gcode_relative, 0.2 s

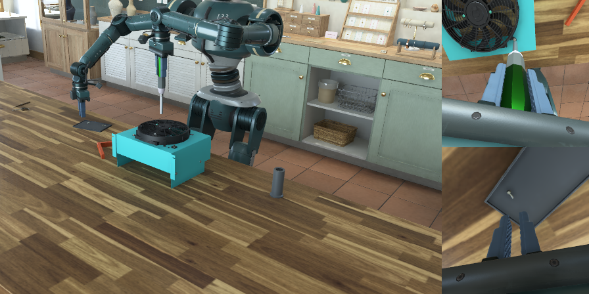R 337 -558 53, 0 0 -100, 36 93 0, 13. L 363 -37 345, -1 0 -100, -35 -94 0, 27. Base. Camera 1639 1157 770, -75 -53 -38, -59 80 5

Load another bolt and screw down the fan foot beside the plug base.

T1 G91 G1 X-9.0 Y3.3 Z-12.9 A0.0 B0.0 C0.5 S12.7
T2 G91 G1 X0.0 Y0.0 Z0.0 A0.0 B0.0 C0.0 S0.0
